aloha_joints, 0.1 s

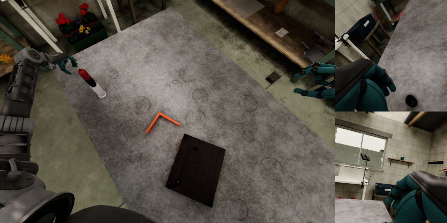R joints 33 48 -12 90 109 -59 -25, 610 -271 351, 14 70 -71, 72 42 56, 33, tips 15 23 124, 24 70 125, 6 71 125, -10 40 66. L joints 12 55 12 51 67 -54 -34, 478 749 61, 0 0 -100, -98 -17 0, 40, tips 15 -19 125, 24 -74 125, 6 -75 125, -10 -40 66. Torso joints 360. Base. Camera 211 22 738, 33 14 -93, 40 -92 0
[0.210, 0.952, 0.206, 0.895, 1.175, -0.937, -0.597, 0.42, 0.015, -0.019, 0.125, 0.024, -0.074, 0.125, 0.006, -0.075, 0.125, -0.010, -0.040, 0.066, 0.577, 0.836, -0.217, 1.563, 1.901, -1.024, -0.440, 0.34, 0.015, 0.023, 0.124, 0.024, 0.070, 0.125, 0.006, 0.071, 0.125, -0.010, 0.040, 0.066, 0.360, 0.000, 0.000, 0.000]

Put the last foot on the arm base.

[0.221, 0.934, 0.190, 0.890, 1.161, -0.922, -0.592, 0.41, 0.015, -0.019, 0.124, 0.024, -0.074, 0.126, 0.006, -0.075, 0.125, -0.010, -0.041, 0.065, 0.578, 0.837, -0.217, 1.563, 1.901, -1.025, -0.440, 0.34, 0.015, 0.023, 0.125, 0.024, 0.070, 0.125, 0.007, 0.071, 0.125, -0.010, 0.040, 0.066, 0.360, 0.000, 0.000, 0.000]
